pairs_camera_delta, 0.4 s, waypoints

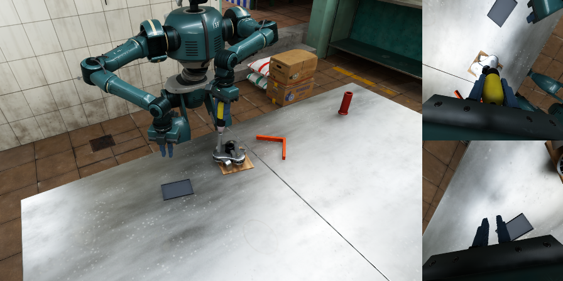R -171 51 1098, 3 79 61, 98 9 -16, 17. L 40 -96 1046, -4 82 57, -63 -46 62, 33. Base. Camera 806, -3 -79 -62

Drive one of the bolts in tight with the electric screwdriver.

R: position x=+0 y=+0 z=+0 | L: position x=-6 y=+8 z=-2 rotation rx=+2.0 ry=+1.3 rz=-1.4 grip=-33
